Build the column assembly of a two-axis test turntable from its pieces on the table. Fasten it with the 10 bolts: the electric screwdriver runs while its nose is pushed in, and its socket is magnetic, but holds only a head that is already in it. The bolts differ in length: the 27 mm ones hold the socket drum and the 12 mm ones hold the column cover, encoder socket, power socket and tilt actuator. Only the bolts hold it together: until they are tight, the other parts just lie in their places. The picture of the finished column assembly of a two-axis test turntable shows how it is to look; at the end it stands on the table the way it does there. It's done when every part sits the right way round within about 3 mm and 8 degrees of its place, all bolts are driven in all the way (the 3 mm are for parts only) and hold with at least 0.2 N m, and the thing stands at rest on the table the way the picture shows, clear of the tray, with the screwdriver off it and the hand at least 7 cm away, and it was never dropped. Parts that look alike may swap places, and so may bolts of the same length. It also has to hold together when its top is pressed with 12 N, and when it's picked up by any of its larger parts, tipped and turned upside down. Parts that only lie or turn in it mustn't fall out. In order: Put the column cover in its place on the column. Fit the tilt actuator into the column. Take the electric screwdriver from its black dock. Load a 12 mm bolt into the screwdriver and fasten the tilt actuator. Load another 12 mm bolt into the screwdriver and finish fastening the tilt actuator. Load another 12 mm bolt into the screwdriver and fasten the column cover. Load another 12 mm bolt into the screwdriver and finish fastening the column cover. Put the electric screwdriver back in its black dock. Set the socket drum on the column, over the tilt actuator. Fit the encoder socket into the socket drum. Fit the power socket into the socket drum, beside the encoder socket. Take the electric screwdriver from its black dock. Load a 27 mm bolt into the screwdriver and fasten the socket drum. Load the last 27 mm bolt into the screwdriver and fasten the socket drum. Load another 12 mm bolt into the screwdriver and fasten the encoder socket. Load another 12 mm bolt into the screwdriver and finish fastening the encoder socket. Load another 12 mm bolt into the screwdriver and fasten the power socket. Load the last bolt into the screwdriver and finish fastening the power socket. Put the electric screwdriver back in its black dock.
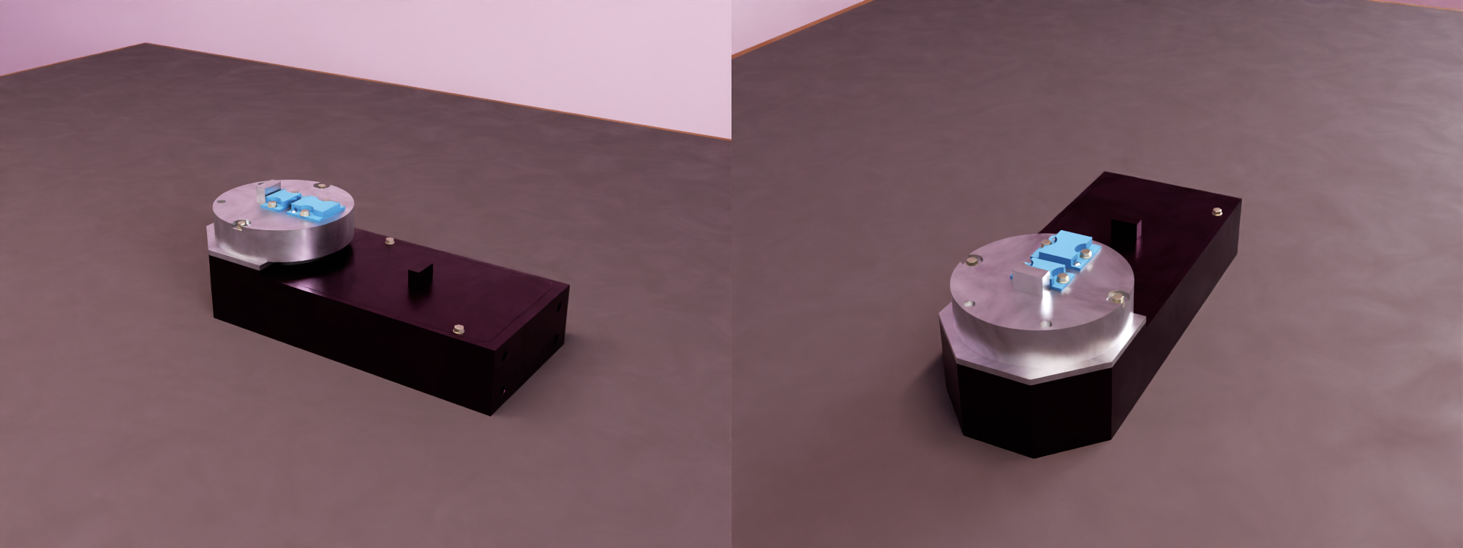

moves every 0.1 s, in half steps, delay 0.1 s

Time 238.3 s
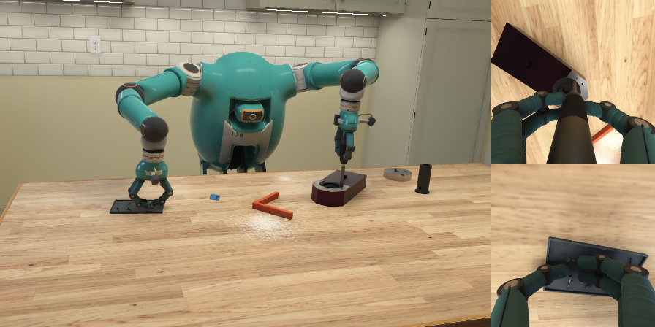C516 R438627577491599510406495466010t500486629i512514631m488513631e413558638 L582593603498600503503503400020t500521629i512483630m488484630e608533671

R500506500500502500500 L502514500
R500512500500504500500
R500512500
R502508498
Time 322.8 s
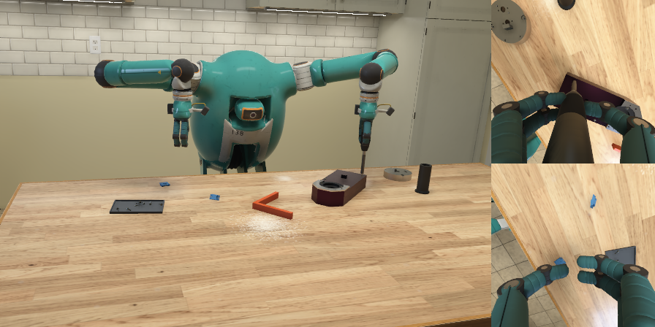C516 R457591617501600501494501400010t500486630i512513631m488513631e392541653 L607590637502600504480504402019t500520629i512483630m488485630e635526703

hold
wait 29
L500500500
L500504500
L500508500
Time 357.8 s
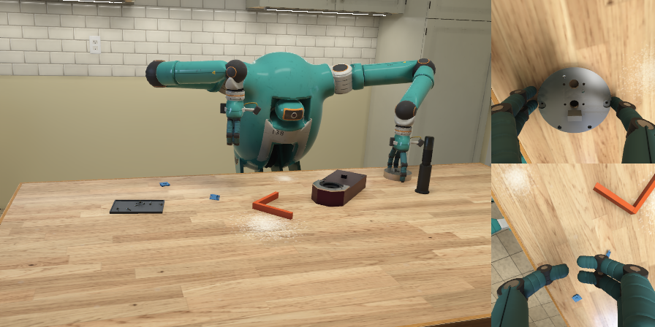C516 R498591628501600501494501400010t500486630i512513631m488513631e433541664 L651625675500600500498500400105t500562646i512440647m488440647e684535734

Lt500501500i500511500m500511500
Lt500504500i500500501m500500501
Lt500498502i500501501m500501501
Lt500492502i500505501m500505501
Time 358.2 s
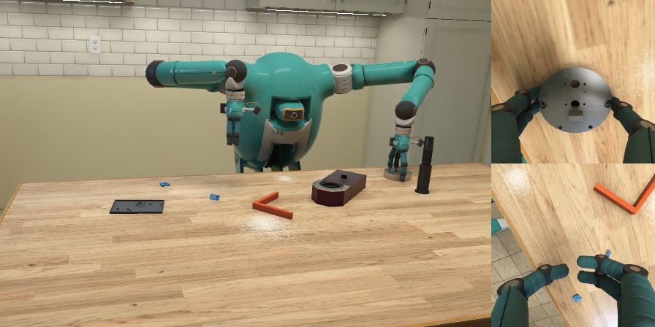C516 R498591628501600501494501400010t500486630i512513631m488513631e433541664 L651625675500600500498500400098t500562646i512446647m488447647e684535734

Lt500491501i500507500
L500498500t500489500i500511500m500511500
Lt500489500i500511500
Li500511500m500511500
hold
Lt500488501
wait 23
L500496500
L502488500
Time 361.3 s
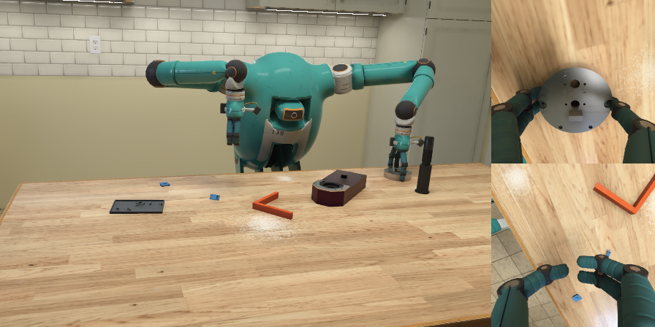C516 R498591628501600501494501400010t500486630i512513631m488513631e433541664 L651625675500600500498500400094t500559646i512448647m488448647e684535734

L498474498
L488462489500496500500
L474456476500490500500
L455454462500484500500
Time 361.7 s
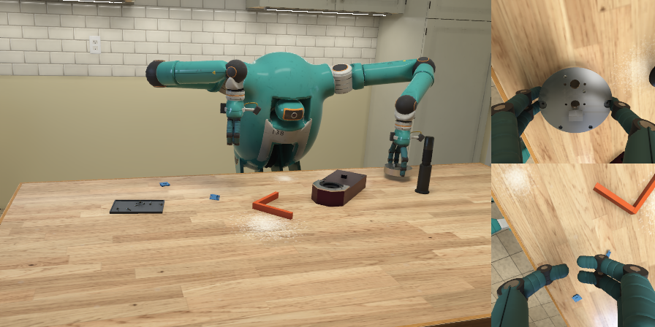C516 R498591628501600501494501400010t500486630i512513631m488513631e433541664 L649618674500600500500500400094t500559646i512448647m488448647e684534735

L441456449500478500500
L433460441500476500500e478498424
L428464435500474500500
L426468433500474500500
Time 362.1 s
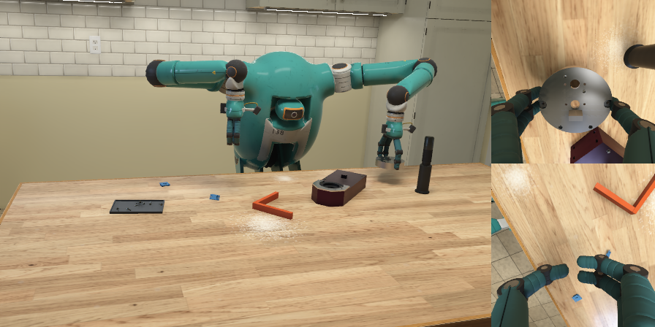C516 R498591628501600500494501400010t500486630i512513631m488513631e433540664 L636609662500600500517500401094t500559646i512448647m488448647e681534722

L428478435500474500500
L424480435498472500500e452500418
L422486434500472500500
L424488433500472500500
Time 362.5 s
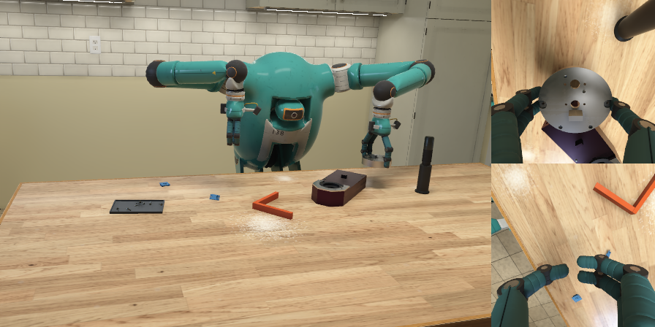C516 R498592628500600501494501400010t500486630i512513631m488513631e433541664 L619605647500600500537500407094t500559646i512448647m488448647e671534703

L421486430498472502500
L422490434498472500500
L421488432498472500500
L423488430500472500500
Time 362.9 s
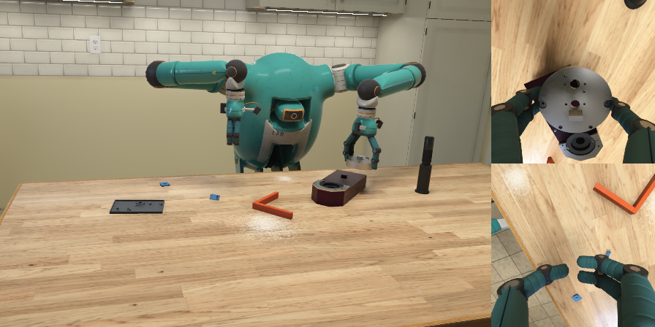C516 R498591628500600501494501400010t500486630i512513631m488513631e433541664 L602602632500600500557500418094t500559646i512448647m488448647e657536687

L424490433500474500500e411498448
L422488432498472502500
L426488435498474502500
L434496443498476500500
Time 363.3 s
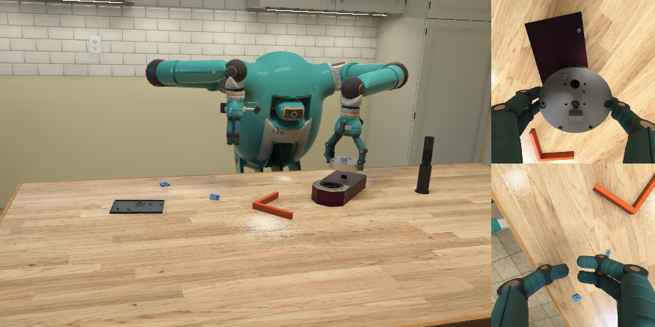C516 R498591628501600501494501400010t500486630i512513631m488513631e433540664 L585600617499600500573501432093t500559646i512448647m488448647e637536674

L447500452498480500500
L467514471498488500500
L485522484
L497528495498498500500
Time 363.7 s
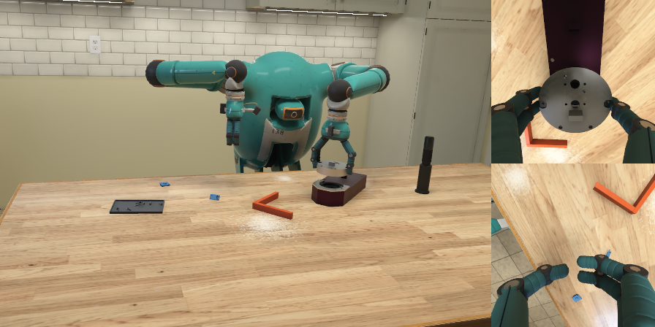C516 R498591628501600501494501400010t500486630i512513631m488513631e433540664 L575602608499600500581500441093t500559646i512448647m488448647e619539669

L502526500
L502520500
L500510498
hold
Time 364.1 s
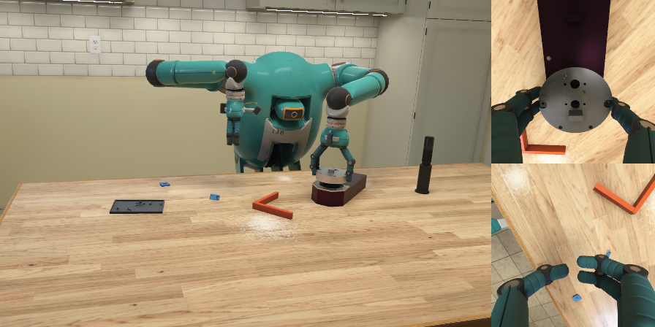C516 R498591628501600501494501400010t500486630i512513631m488513631e433540664 L575607608499600499581500441093t500559646i512448647m488448647e618542669

hold
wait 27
L500500500
L502506502502500500500
L502510502504500499500
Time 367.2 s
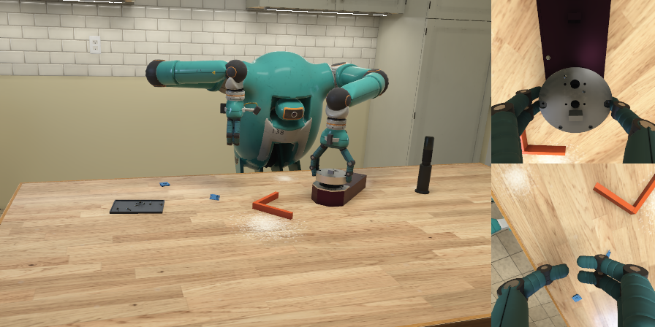C516 R498591628501600501494501400010t500486630i512513631m488513631e433540664 L575608608499600499581500441093t500559646i512448647m488448647e618542669

L500512500
L500512500
L500512500
L500508500
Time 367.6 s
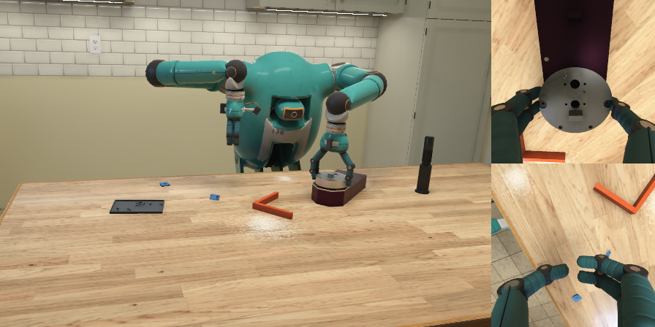C516 R498591628501600501494501400010t500486630i512513631m488513631e433540664 L575611608500600501581501441093t500559646i512448647m488448647e617544668

hold
hold
Lt500488500i500511499m500510499
Lm500510499
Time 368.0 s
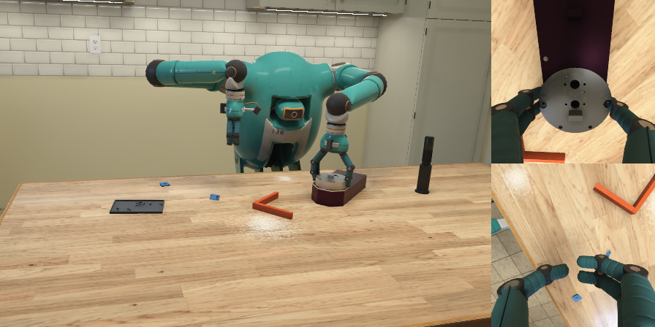C516 R498591628501600501494501400010t500486630i512513631m488513631e433540664 L575611608500600501581501442087t500556646i512452647m488452647e617544668

Lt500487500
L500502500i500509500
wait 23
Lt500488501m500509500
L500502500t500494500i500504500m500504500
Lt500501500i500499500m500499500
Lt500502500i500498500m500498500
Lt500503500i500497500m500497500
L500502500t500503500i500496500m500496500
Lt500506500i500489500m500490500
Lt500509500i500483500m500485500
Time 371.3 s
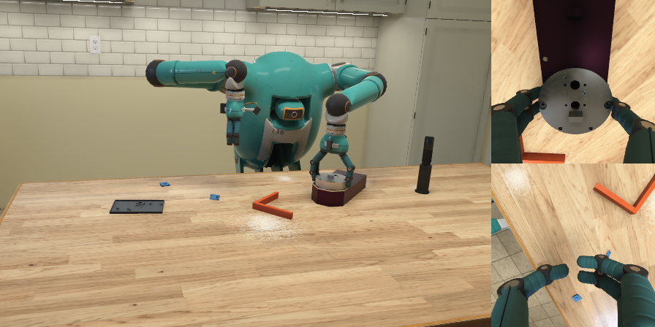C516 R498591628501600501494501400010t500486630i512513631m488513631e433540664 L575612608500600501581501441094t500560645i512449646m488449647e617545668

Li500487500
Li500494500
Lt500501500
Lt500499500
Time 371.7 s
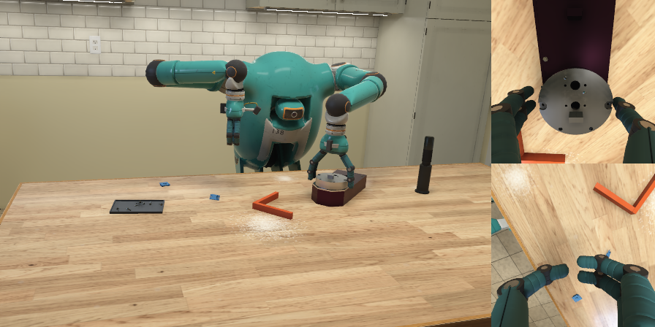C516 R498591628501600501494501400010t500486630i512513631m488513631e433540664 L575612608500600501581501441117t500569645i512434647m488435647e617545668

hold
Lt500499500
Lt500499500
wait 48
Rt500499500i500501500m500501500
R497506493t500490501i500509500m500509500 L500494500
R492514482t500483501i500517500m500517500 L500484500
R485524466t500480505i500522507m500523507 L502468500
